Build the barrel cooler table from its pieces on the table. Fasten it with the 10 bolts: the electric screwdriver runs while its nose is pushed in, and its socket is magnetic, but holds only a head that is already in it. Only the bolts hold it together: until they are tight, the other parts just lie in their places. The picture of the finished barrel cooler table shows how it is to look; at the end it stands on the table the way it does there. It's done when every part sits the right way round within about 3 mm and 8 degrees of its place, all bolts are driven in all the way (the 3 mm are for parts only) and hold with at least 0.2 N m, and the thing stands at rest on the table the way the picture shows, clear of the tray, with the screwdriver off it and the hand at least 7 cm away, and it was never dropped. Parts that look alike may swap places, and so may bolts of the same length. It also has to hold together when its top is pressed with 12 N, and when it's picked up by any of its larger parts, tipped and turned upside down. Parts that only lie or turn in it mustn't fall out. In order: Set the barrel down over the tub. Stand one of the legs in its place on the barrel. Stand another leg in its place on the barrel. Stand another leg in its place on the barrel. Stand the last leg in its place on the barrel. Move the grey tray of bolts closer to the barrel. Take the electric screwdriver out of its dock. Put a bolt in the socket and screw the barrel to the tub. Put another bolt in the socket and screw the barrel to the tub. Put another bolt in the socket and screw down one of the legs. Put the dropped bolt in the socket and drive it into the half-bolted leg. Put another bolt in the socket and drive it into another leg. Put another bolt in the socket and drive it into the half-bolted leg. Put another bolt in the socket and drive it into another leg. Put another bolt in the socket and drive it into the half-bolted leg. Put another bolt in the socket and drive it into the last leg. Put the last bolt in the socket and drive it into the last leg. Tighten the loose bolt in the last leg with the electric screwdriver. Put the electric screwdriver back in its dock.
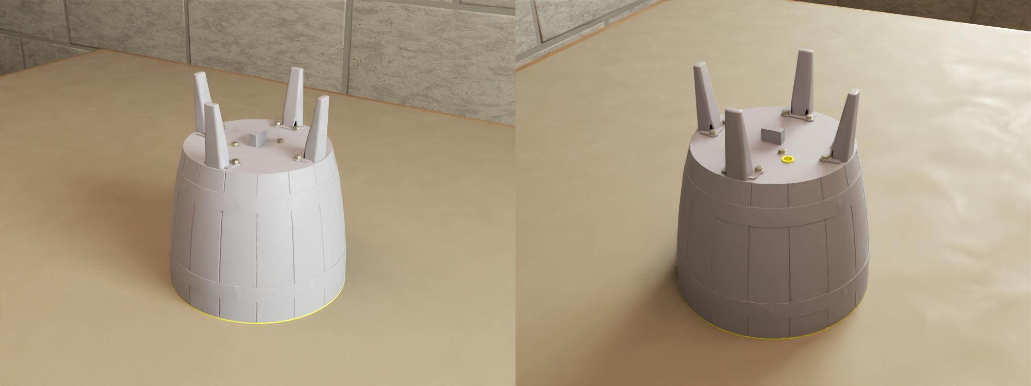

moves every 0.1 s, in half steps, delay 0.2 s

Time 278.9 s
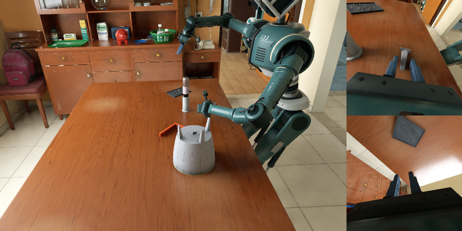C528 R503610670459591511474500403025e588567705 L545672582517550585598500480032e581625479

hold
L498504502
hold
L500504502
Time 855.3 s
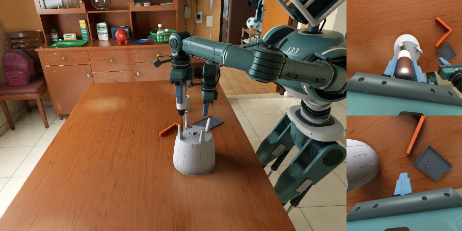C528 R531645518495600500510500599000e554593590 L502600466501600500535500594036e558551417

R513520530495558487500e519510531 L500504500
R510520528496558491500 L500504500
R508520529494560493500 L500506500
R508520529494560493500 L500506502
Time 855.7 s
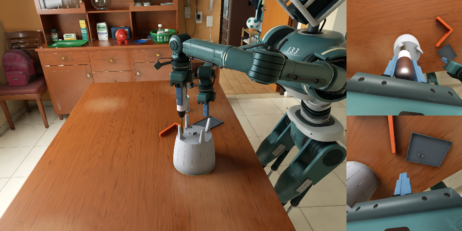C528 R534649525506600496550500587000e558597595 L502602466501600500535500594036e558552416

R508522529492560493500 L500504500
R510522528492560493500
R510522528493558495500
R508520527491556496500 L502498502
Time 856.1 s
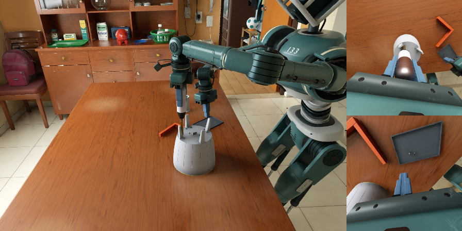C528 R536655531508599487585500552000e566601605 L502603466501600500535500594036e558553416

R505522523491550498500
R504532518496536499500 L500498500
R502540510498520498500
R501536504
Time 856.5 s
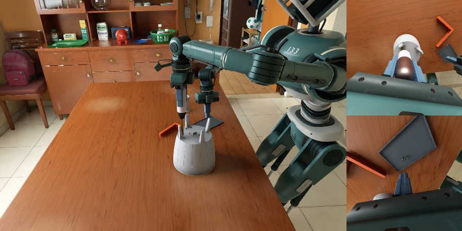C528 R537660536504598480598500519000e573603612 L502603466501600500535500594036e558553416

R502522502
R502510500
hold
hold
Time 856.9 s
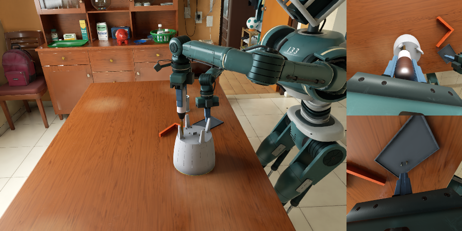C528 R537665537504598479599500516000e575605612 L502603466501600500535500594036e558553416

hold
hold
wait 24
R500508500
R498516500500502500500 L498498500
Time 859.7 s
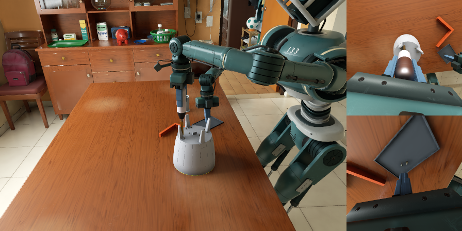C528 R537665537504598479599500516000e575605612 L502603466501600500535500594036e558553416

R498522500 L498500500
R498524500 L500504500
R500522500 L502508500
R500518500 L502512500
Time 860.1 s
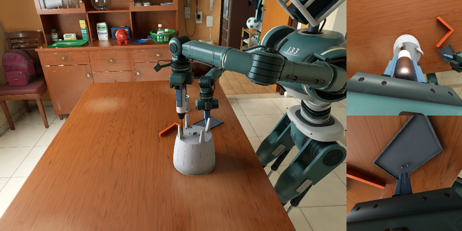C528 R537669537504598479599500516000e575606611 L502604466501600500535500594036e557553416

R498514500 L500512500
R498512498
R500510498 L498508500
R500506498500502500500 L498508498
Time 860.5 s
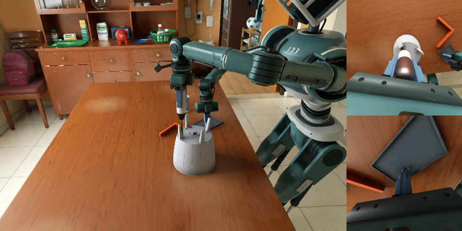C528 R537673537504598479599500516000e575608610 L502604466501600500535500594036e557553416

R500504500
L499508496
L502508498
hold
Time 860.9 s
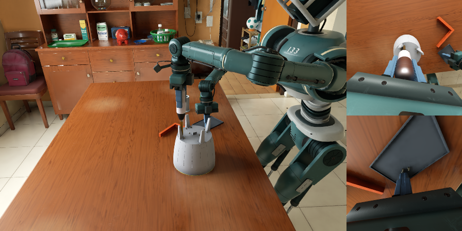C528 R537674537503598479599500515000e575608610 L502604466501600500535499594036e557554416

L502508500
L502508500
L500508502
hold
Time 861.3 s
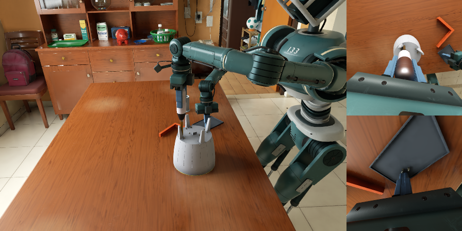C528 R537674537503598479599500515000e575608610 L502604466500600500535500594036e557553416

L498508500
L498508498
hold
hold
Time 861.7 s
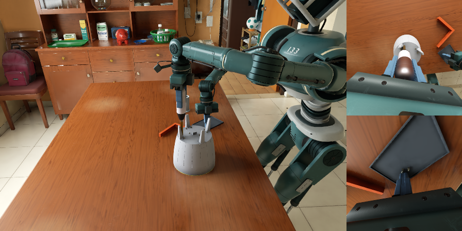C528 R537674537503598479599500515000e575608610 L502605466501600500535500594036e557553416

hold
hold
hold
hold
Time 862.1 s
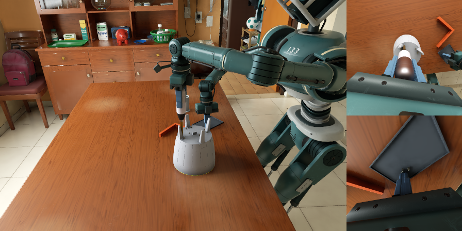C528 R537674537503598479599500515000e575608610 L502605466501600500535500594036e557554416

L500508500
hold
hold
L500508500
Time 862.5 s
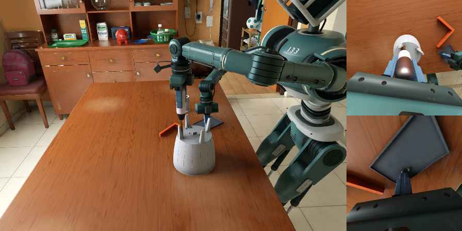C528 R537674537503598479599500515000e575608610 L502605466501600500535500594036e557554416

hold
hold
L500508500
hold
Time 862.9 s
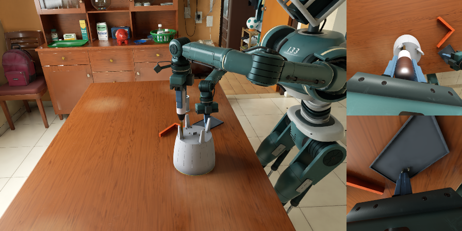C528 R537674537503598479599500515000e575608610 L502605466501600500535500594036e557554416

hold
L500508500
hold
hold
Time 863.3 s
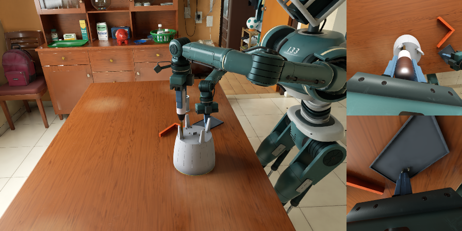C528 R537674537503598479599500515000e575608610 L502605466501600500535500594036e557554416

L500508500
hold
hold
L500508500
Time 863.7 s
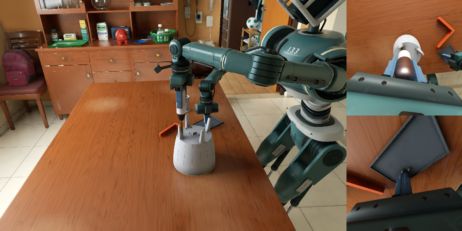C528 R537674537503598479599500515000e575608610 L502605466501600500534500594036e557554416

hold
hold
hold
hold
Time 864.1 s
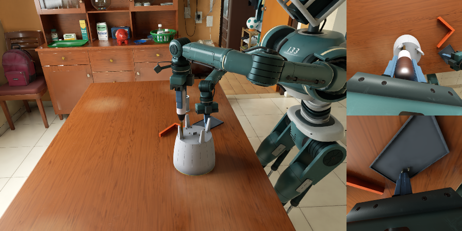C528 R537674537503598479599500515000e575608610 L502605466501600500535500594036e557554416

L500508498
hold
hold
L500508500
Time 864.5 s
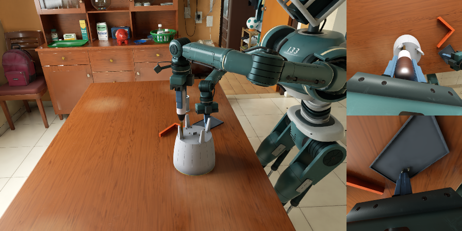C528 R537674537503598479599500515000e575608610 L502605466501600500535500594036e557554416

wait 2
L500504500
L498498500
L498498500
L500498500
hold
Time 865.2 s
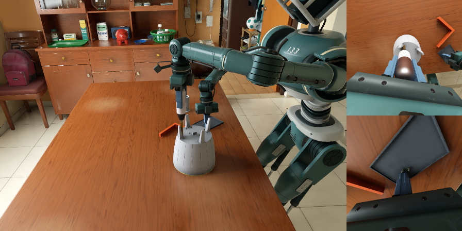C528 R537674537503598479599500515000e575608610 L502605466501600500535500594036e557554416

hold
hold
hold
hold
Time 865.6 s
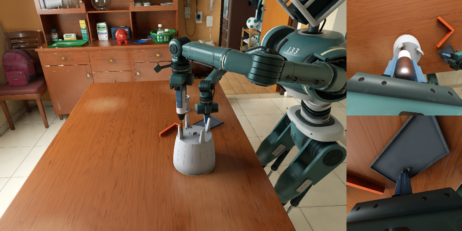C528 R537674537503598479599500515000e575608610 L502605466501600500535500594036e557553416

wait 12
R500498502
R499498504
R499498504
R499500506
R499500506
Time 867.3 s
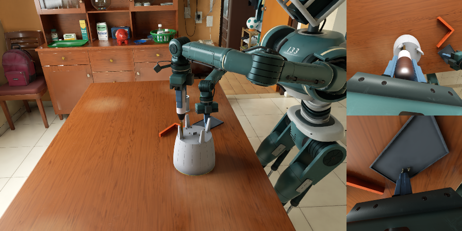C528 R537673537503598479599500515000e576608610 L502605466501600500535500594036e557553416

R500500508
R498500511
R498500511
R499494506
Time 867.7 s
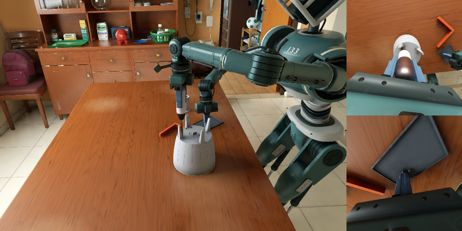C528 R536673538503598479599500515000e576608611 L502605466501600500535500594036e557553416

R502484500
R501474496
R499466496
R498468498
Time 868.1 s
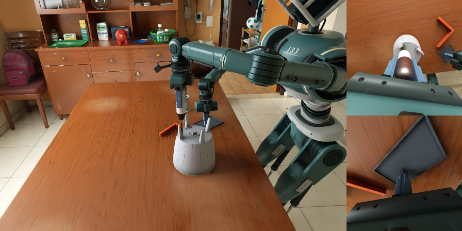C528 R537671540504598479599500515000e576607612 L502605466501600500535500594036e557553416

R500476500
R502488500
R500496500
hold
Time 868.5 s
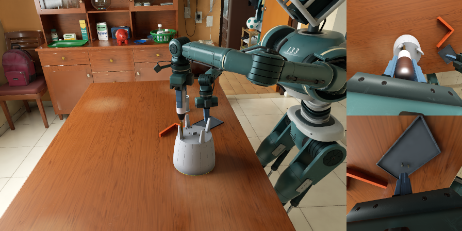C528 R536665539503598479599500515000e576605613 L502605466501600500535500594036e557553416

hold
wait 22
R500500500500498500514
R500498500500490500509
R500498502500480500500
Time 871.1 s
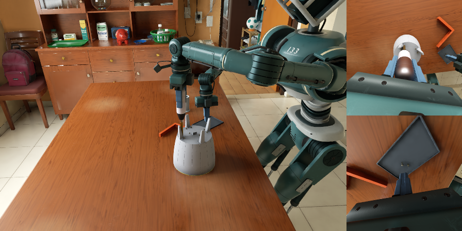C528 R536665539503598479599500515000e576605613 L502605466501600500535500594036e557553416

R501498504500466500500e489488496
R503498503500452500500
R503496503500444502500
R503496505500440500500
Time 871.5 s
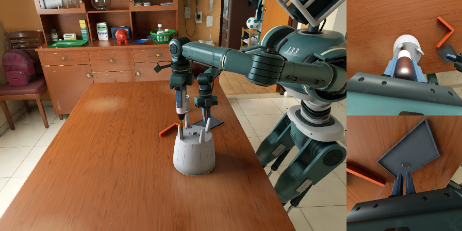C528 R536665540507598480594500533008e574603612 L502605466501600500535500594036e557553416

R503496505502440500500
R501496506502440502500
R501498506500440502500
R501496504500440500500
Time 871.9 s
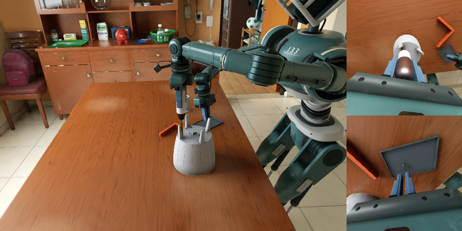C528 R537664540514598485575500566008e572602611 L502605466501600500535500594036e557553416

R501496504500440500500
R501496506500438502500
R501496506500438502500
R501496504500440502500
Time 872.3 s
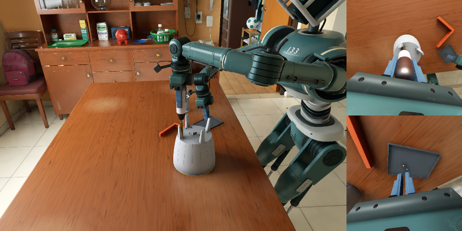C528 R537663541518598492540500592008e569601608 L502605466501600500535500594036e557553416

R499496506500440500500
R499498506500440500500
R499498504500440500500
R499496504500440502500
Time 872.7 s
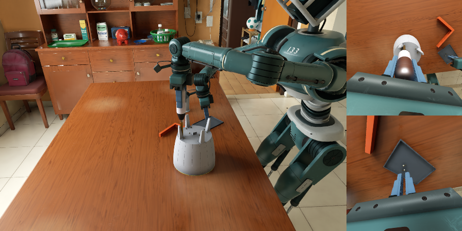C528 R537663543519598500497500600008e566599606 L502605466501600500535500594036e557553416

R497496505500440502500
R497496507500440500500
R497496505498440500500
R497496505498440500500
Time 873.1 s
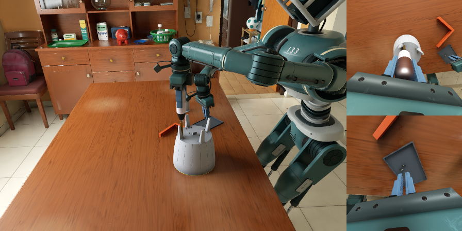C528 R537662544515598509450500586008e564597604 L502605466501600500535500594036e557553416

R497498505500440500500e494484501
R497496505500440500500
R499496504498440500500
R499496504498440500500
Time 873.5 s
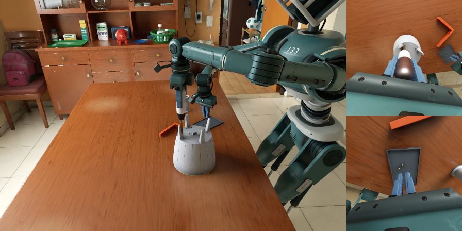C528 R537661545511598514421500561008e563595604 L502605466501600500535500594036e557553416

R497496503498440500500
R497496503498440500500
R497500503500442500500
R498506502500450500500
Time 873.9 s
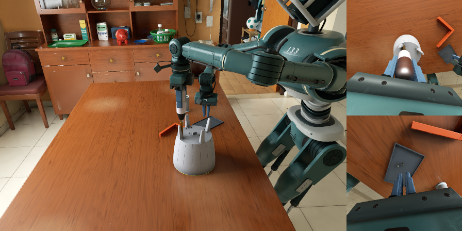C528 R536661545504599516402501521008e563593605 L502605466501600500535500594036e557553416

R498522500500466500500
R502536500500482500500
R502532500
R500520500
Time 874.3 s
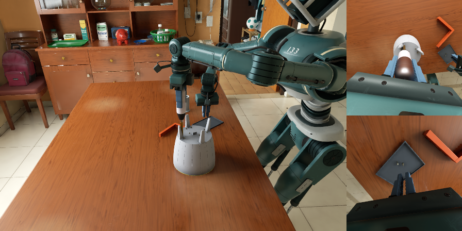C528 R536662546498599516401500486008e563592606 L502605466501600500535500594036e557553416

R500510502
hold
R500500500
hold
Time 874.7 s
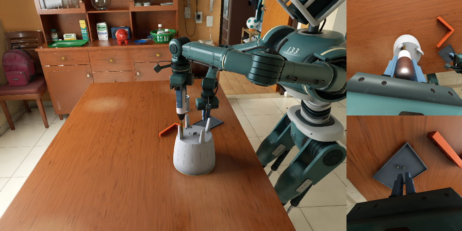C528 R536667546498599516401500483008e563594605 L502605466501600500535500594036e557553416

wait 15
R500504500500498500500
R500514502
R500522502500496500500
R498524502500494500500
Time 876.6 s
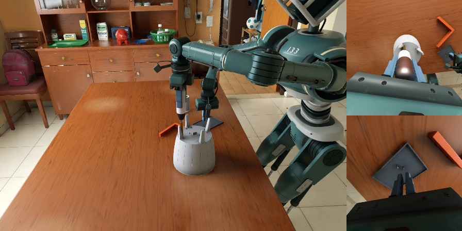C528 R536669546498599516402500483008e564595605 L502605466501600500535500594036e557553416

R498522502
R500516500
R500512500
R498508500
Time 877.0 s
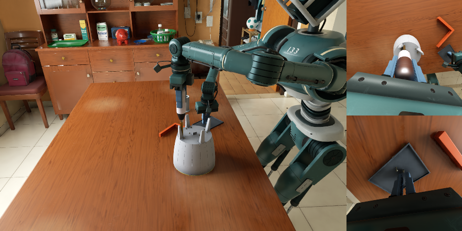C528 R536673546497599516402500480008e564596605 L502605466501600500535500594036e557553416

R500508500
hold
hold
hold
hold
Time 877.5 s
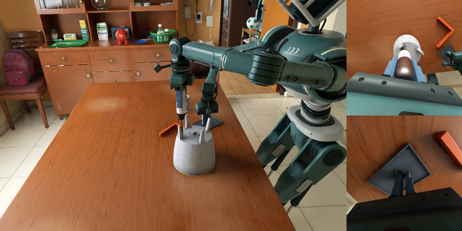C528 R535674546497599516402500480008e564597604 L502605466501600500535500594036e557553416

hold
hold
hold
hold
hold
R500504498498500500492
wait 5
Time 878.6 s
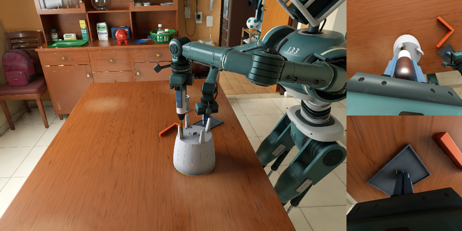C528 R535674546497599515402500480002e564597604 L502605466501600500535500594036e557553416

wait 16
R500502502
R500494502
R500480500
R498460492496502499500
R498446482487506497500
R495444458472512496500
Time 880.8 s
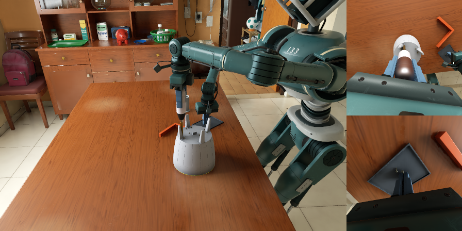C528 R535672546497599515402500480002e564597605 L502605466501600500535500594036e557553416

R492448434458518495500
R489450422450522494500e511496514
R487448419446524495500
R486448417444524498500
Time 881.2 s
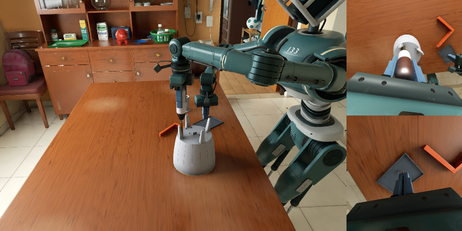C528 R534660536500600492400500490002e565594608 L502605466501600500535500594036e557553416

R486450417445524502500
R485448419446522504500
R483444422446522505500
R481442422447524509500
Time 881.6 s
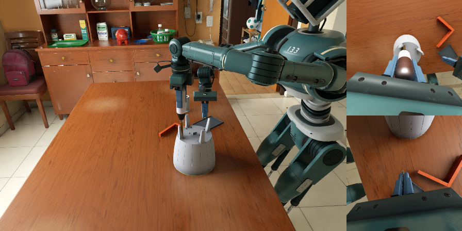C528 R531649519496589455400500508002e569597610 L502605466501600500535500594036e557553416

R479440423447524511500
R477442423448522513500
R478448427452522512500
R481462430460518513500e500542473
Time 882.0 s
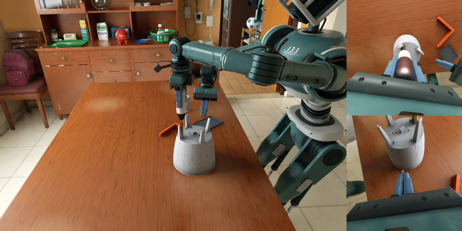C528 R527638504483569429403499523002e571601610 L502605466501600500535500594036e557553416

R481480439472512510500
R483502448485506505500
R484514456
R486518462
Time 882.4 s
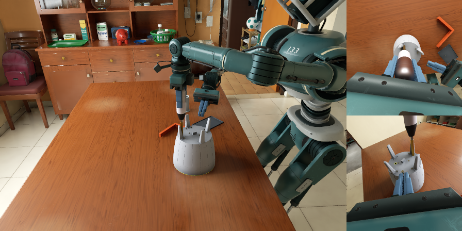C528 R523630490468544416406499535002e571609604 L502605466501600500535500594036e557553416

R487518466
R490520473
R495520485
R498516492
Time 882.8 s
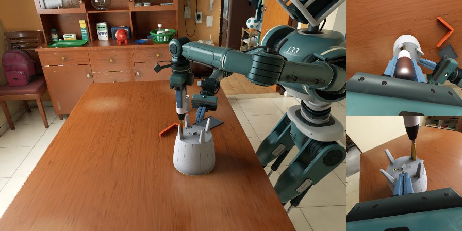C528 R520633481467542415407500536002e568614596 L502605466501600500535500594036e557553416

R500514498
R500512498
R500510500
R502506500
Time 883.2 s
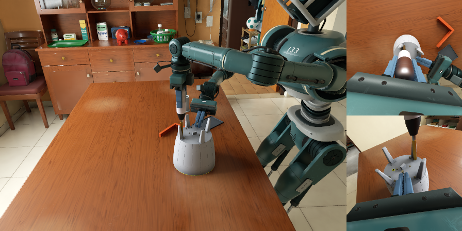C528 R519637479467542415407500536002e568616594 L502605466501600500535500594036e557553416

R502508500
hold
hold
hold
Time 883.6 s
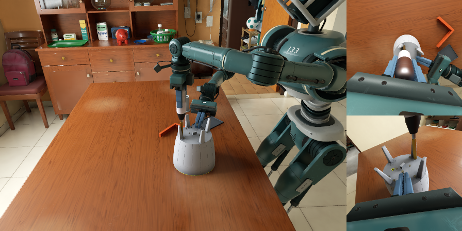C528 R519637479467541415407499536002e568616594 L502605466501600500535500594036e557553416

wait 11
L500494500
L500488500
L503476495
L508470488
L509482478
L510496471
